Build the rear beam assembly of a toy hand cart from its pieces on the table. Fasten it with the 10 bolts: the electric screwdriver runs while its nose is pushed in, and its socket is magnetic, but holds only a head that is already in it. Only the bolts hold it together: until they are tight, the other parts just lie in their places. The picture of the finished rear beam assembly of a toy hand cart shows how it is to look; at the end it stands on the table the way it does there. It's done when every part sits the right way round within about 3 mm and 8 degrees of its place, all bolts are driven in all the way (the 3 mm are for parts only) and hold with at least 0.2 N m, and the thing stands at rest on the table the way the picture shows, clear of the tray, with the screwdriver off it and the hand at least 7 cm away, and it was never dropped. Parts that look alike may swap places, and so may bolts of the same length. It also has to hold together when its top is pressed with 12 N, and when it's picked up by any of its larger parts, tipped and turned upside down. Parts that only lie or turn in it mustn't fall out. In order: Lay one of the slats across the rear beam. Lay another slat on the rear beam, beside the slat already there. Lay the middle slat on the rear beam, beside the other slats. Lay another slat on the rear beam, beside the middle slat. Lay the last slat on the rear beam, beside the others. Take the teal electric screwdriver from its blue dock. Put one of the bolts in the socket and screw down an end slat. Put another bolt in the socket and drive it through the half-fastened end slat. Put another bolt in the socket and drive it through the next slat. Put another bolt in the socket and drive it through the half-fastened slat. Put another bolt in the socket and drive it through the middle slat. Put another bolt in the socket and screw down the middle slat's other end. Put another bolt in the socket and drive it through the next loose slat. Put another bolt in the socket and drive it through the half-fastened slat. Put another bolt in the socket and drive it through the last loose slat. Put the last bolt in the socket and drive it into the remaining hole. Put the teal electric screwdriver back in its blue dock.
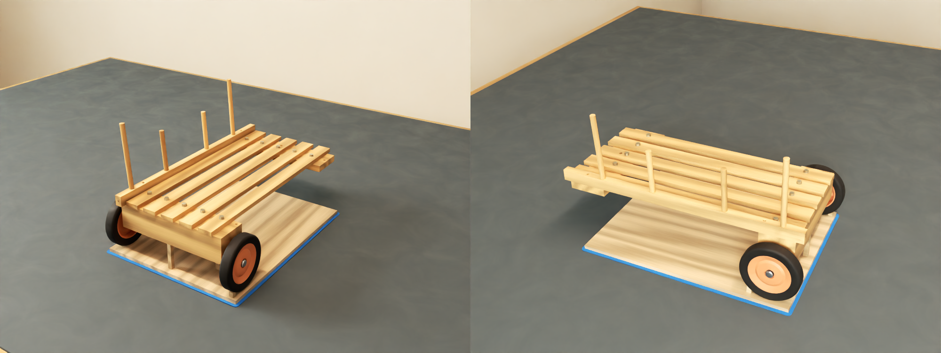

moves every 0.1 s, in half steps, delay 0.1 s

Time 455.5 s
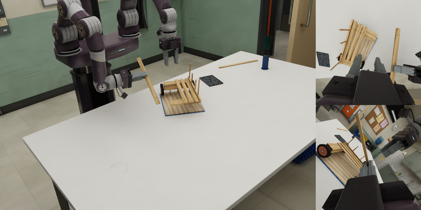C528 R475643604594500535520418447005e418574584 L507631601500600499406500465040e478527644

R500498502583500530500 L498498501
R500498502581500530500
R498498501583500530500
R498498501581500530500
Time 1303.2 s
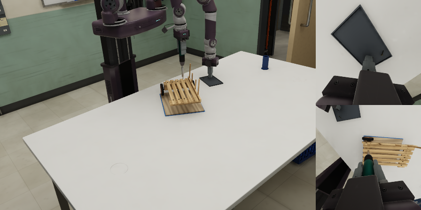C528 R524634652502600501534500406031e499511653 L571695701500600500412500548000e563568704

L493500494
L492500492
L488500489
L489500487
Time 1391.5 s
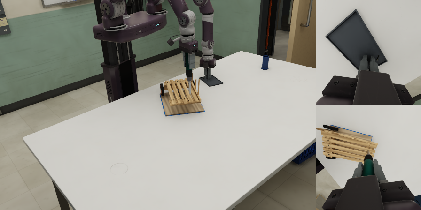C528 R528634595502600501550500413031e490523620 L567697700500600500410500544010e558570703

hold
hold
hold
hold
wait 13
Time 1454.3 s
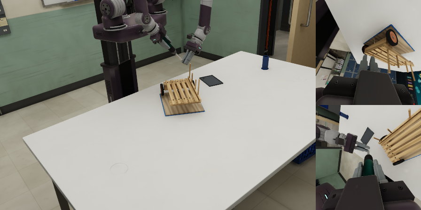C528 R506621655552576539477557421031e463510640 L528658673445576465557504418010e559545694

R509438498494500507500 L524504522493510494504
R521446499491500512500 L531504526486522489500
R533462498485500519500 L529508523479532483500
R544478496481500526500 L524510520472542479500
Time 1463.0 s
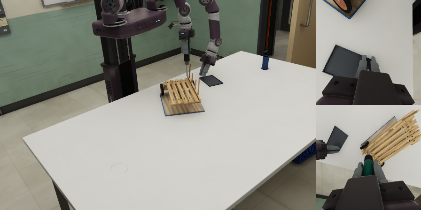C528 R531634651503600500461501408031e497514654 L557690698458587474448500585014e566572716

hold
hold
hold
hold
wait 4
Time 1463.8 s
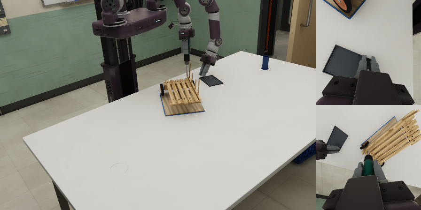C528 R531634651503600500461501408031e497514654 L557690698458587474448500585014e566572716

hold
hold
hold
hold
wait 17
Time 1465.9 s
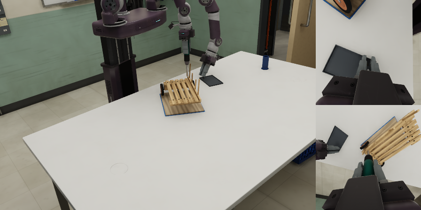C528 R531634651503600500461501408031e497514654 L557690698458587474448500585014e566572716

hold
hold
hold
hold
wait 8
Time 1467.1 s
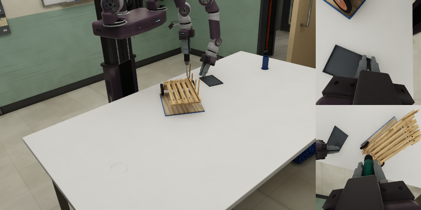C528 R531634651503600500461501408031e497514654 L557690698458587474448500585014e566572716

hold
hold
hold
hold
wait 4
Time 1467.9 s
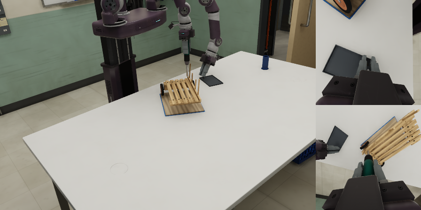C528 R531634651503600500461501408031e497514654 L557690698458587474448500585014e566572716

L496502499
L496506499
L497508497
L497508497
L498508500500500500500
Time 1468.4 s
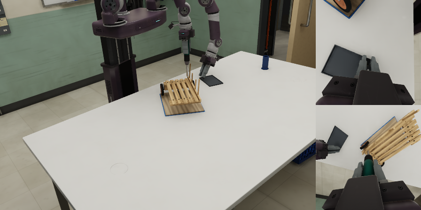C528 R531634651503600500461501408031e497514654 L557692697458587474448500586014e566574716

L498508500
L498506501
L498506500
L498504500
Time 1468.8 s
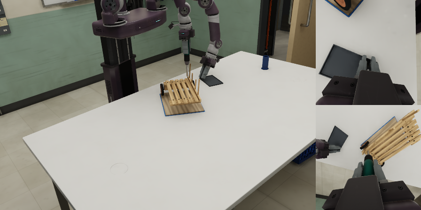C528 R531634651503600500461501408031e497514654 L557694697457587474448500586014e566576716

L496502499
L498502500
hold
L498500500
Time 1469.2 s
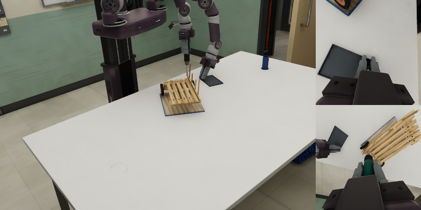C528 R531634651503600500461501408031e497514654 L557695697457587474448500586014e566577716

L498498500
hold
hold
hold
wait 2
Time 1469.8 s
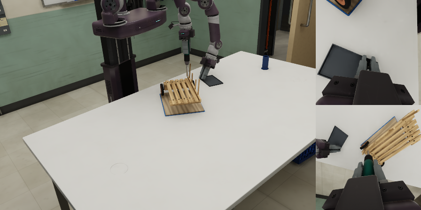C528 R531634651503600500461501408031e497514654 L557695697458587474448500586014e566577716

hold
hold
hold
hold
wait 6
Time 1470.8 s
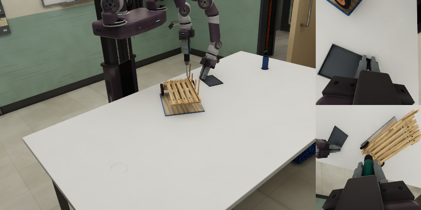C528 R531634651503600500461501408031e497514654 L557695697458587474448500586014e566577716

hold
hold
hold
hold
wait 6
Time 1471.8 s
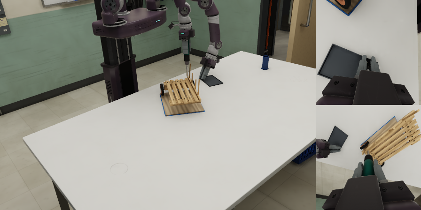C528 R531634651503600500461501408031e497514654 L557695697458587474448500586014e566577716

hold
hold
hold
hold
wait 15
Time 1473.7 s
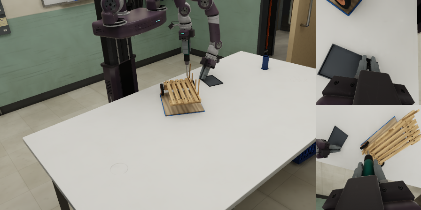C528 R531634651503600500461501408031e497514654 L557695697458587474448500586014e566577716

hold
hold
hold
hold
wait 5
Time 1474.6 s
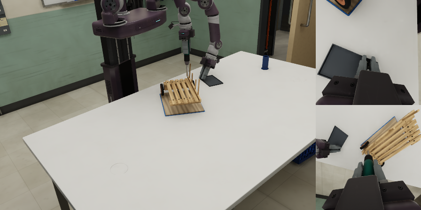C528 R531634651503600500461501408031e497514654 L557695697458587474448500586014e566577716

hold
hold
hold
hold
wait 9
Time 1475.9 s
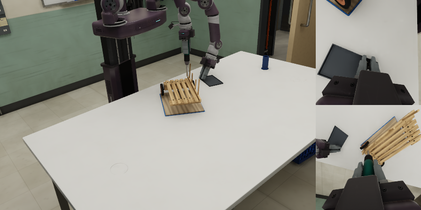C528 R531634651503600500461501408031e497514654 L557695697458587474448500586014e566577716

hold
hold
hold
hold
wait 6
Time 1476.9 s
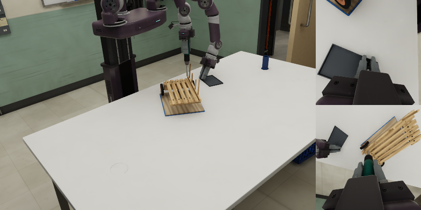C528 R531634651503600500461501408031e497514654 L557695697458587474448500586014e566577716

hold
hold
hold
hold
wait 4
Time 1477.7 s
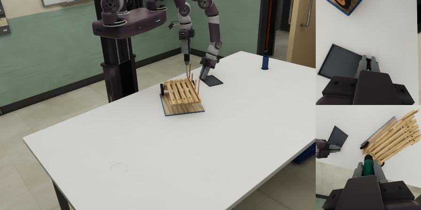C528 R531634651503600500461501408031e497514654 L557695697458587474448500586014e566577716

hold
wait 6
R494500499
R492502498
R492504498
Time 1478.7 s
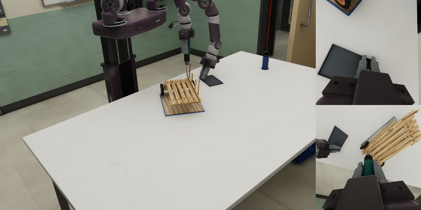C528 R531634651503600500461501408031e497514654 L557695697458587474448500586014e566577716

R494504499
R496504499
R496504499
R496502499
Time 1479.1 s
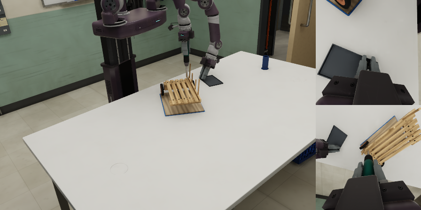C528 R530636651503600500461501408031e498515653 L557695697458587474448500586014e566577716

R496502499
hold
R498500501
R498500500
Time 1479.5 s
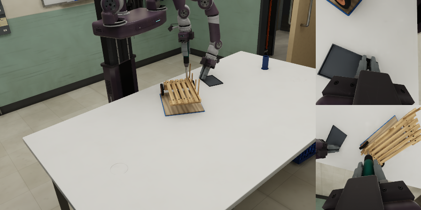C528 R530637651503600500461501408031e498516653 L557695697458587474448500586014e566577716

R498500500
hold
R496498501
R496500499
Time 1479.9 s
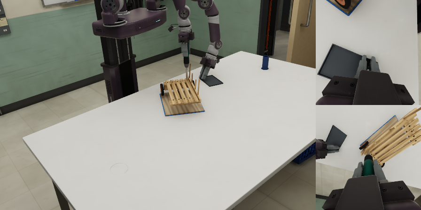C528 R530637651502600500461501408031e499517653 L557695697458587474448500586014e566577716

hold
R498498500
R498500501
hold
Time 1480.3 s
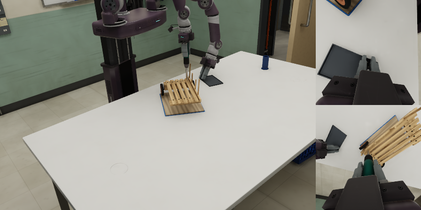C528 R530638651503600500461501408031e499517653 L557695697458587474448500586014e566577716

R496500499
hold
hold
hold
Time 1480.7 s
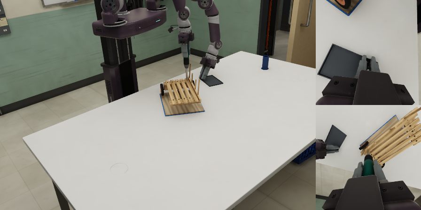C528 R530639651503600500461501408031e499518653 L557695697458587474448500586014e566577716

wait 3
R498498500
R498502500
R498504500
R496506499
R496508501
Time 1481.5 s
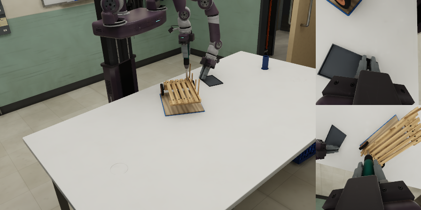C528 R530639651502600500461501408031e499518653 L557695697458587474448500586014e566577716

hold
hold
R498504500
hold
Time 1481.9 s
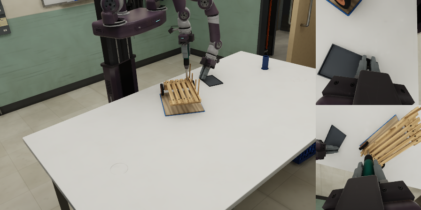C528 R530640651502600499460500408031e500519653 L557695697458587474448500586014e566577716

R496506499
hold
hold
hold
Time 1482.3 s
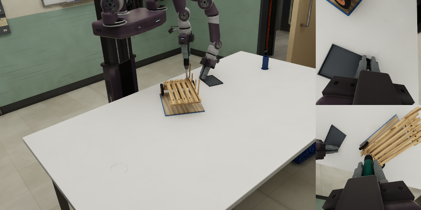C528 R530640651502600500461501408031e500519653 L557695697458587474448500586014e566577716

hold
R498506500
R498506500500502500500
hold
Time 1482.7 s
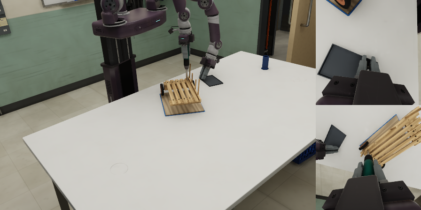C528 R530640651502600500460500408031e500519653 L557695697458587474448500586014e566577716

hold
hold
R496506499
hold
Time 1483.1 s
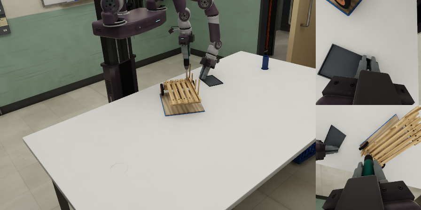C528 R530640651502600500460500408031e500519653 L557695697458587474448500586014e566577716

hold
hold
hold
hold
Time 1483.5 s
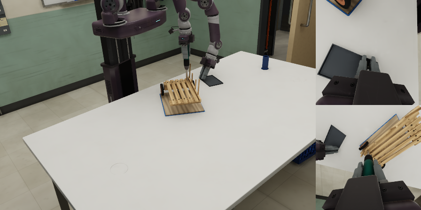C528 R530641651502600500460501408031e500519653 L557695697458587474448500586014e566577716

R496506501
hold
hold
hold
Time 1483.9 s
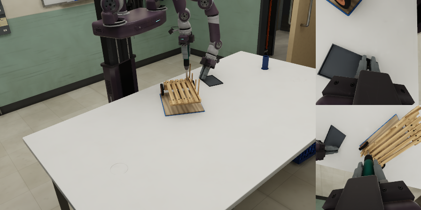C528 R530641651502600499460500408031e500520653 L557695697458587474448500586014e566577716

hold
hold
R496506499
hold
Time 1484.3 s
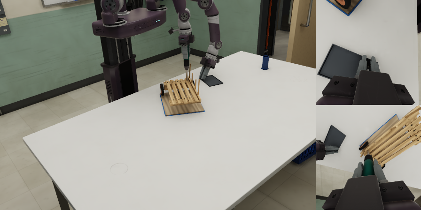C528 R530641651502600499460500408031e500520653 L557695697458587474448500586014e566577716

R496504499500502498500
hold
R498506500
hold
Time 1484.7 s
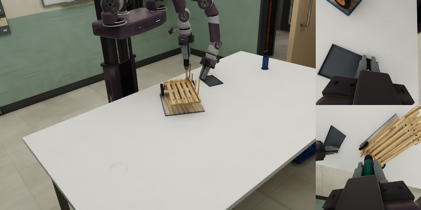C528 R530641651503600500459501409031e500520653 L557695697458587474448500586014e566577716

hold
hold
hold
hold
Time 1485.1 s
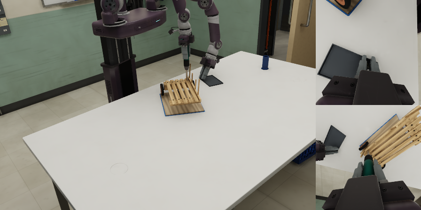C528 R530641651503600500459501409031e500520653 L557695697458587474448500586014e566577716

hold
L498498501
R496506499500500500500
hold
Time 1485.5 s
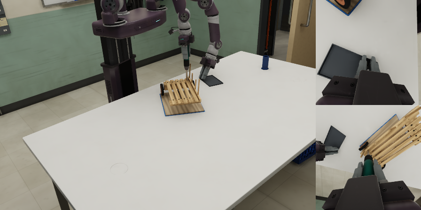C528 R530641651503600499459501409031e500520653 L557695697458587474448500586014e566577716

Re489512502
hold
L496498499500500500496
R496504501
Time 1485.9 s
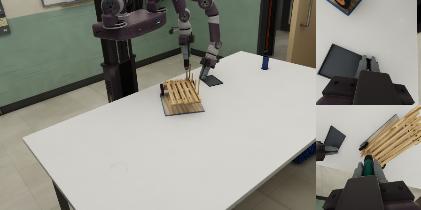C528 R530641651503600499459501409031e499521653 L557695697458587474448500585012e566577716

R496504499 L498500500500500500497
R496498499
R494492501 L498498500500500500497
R494482501
